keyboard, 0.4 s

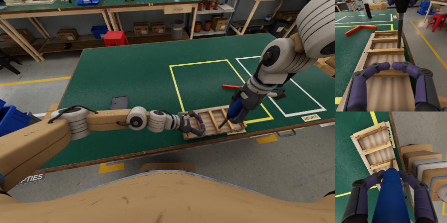R 248 370 225, 0 100 1, -17 1 -98, 24, tips 0 -20 146, 0 21 147. L 168 475 236, 89 42 16, 18 0 -98, 3, tips 0 10 130, 0 -10 131. Base. Head 0 57. Camera 525, 0 84 54, 100 0 0

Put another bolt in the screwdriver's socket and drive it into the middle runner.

R> f8 x15
